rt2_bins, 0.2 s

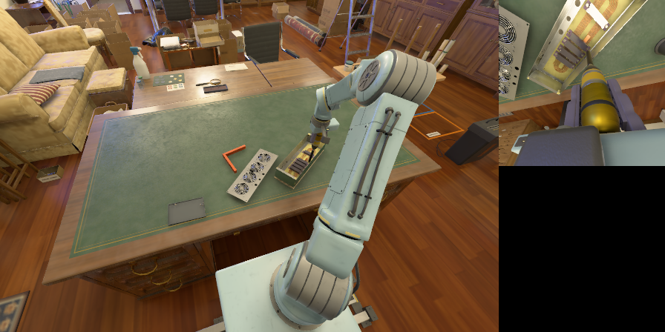R 534 -288 949, 3 0 -100, -8 -100 -1, 33. Base. Camera 14 161 1523, 62 -20 -76, -30 -95 0

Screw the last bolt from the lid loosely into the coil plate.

0 129 128 124 128 128 128 255 128 128 128
